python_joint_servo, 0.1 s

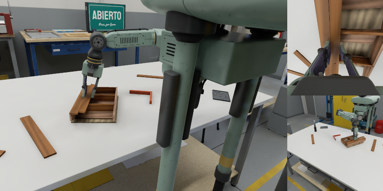R joints 47 106 -86 117 104 -74 100, 665 143 85, 10 18 -98, -48 -85 -21, 25. Torso joints 582. Base. Camera -175 423 460, 75 -53 -40, -55 -83 5
arm.servo_j([0.819, 1.853, -1.507, 2.048, 1.816, -1.293, 1.747])
arm.gripper.move(0.025)
torso.move(0.582)
base.move(0.000, 0.000, 0.000)

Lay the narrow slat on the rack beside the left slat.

arm.servo_j([0.818, 1.849, -1.513, 2.050, 1.810, -1.289, 1.748])
arm.gripper.move(0.012)
